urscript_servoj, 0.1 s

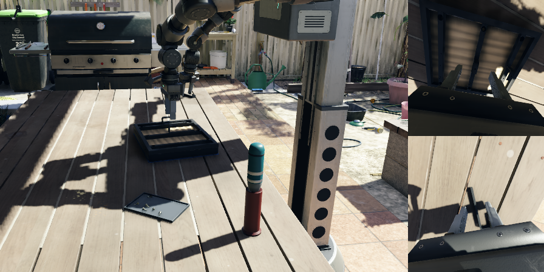R joints 25 75 -72 76 -35 -16 -32, 322 -694 22, 11 -22 -97, -89 -46 0, 42. L joints 84 -4 -122 76 -58 1 -1, 504 15 120, 0 -1 -100, 12 -99 1, 62. Torso joints 856. Base. Camera 688 1414 543, -21 -92 -34, -98 21 2
servoj([0.4418, 1.3159, -1.2539, 1.3284, -0.6142, -0.2734, -0.5615]) # right
rq_move(159) # right
servoj([1.4700, -0.0697, -2.1231, 1.3333, -1.0105, 0.0251, -0.0160]) # left
rq_move(111) # left
set_torso([0.856])
set_base([0.000, 0.000, 0.0000])

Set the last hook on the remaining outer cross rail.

servoj([0.4400, 1.3019, -1.2552, 1.3067, -0.6075, -0.2702, -0.5708]) # right
set_base([0.000, 0.000, 0.0002])
